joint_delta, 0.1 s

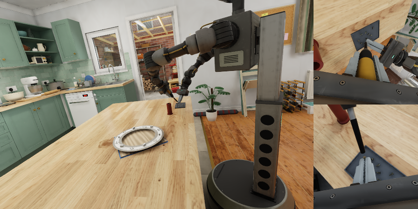R joints 78 24 -123 83 -16 7 -110, 560 -75 48, 11 60 -79, 98 -18 1, 2. L joints 80 19 -101 73 -44 24 -31, 578 25 147, -12 -64 -76, 4 -77 64, 30. Torso joints 785. Base. Camera -186 1061 440, 65 -71 -28, -76 -63 -15

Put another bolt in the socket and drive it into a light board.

R500500500500500500500498 L498499501497501504500471 B500500500
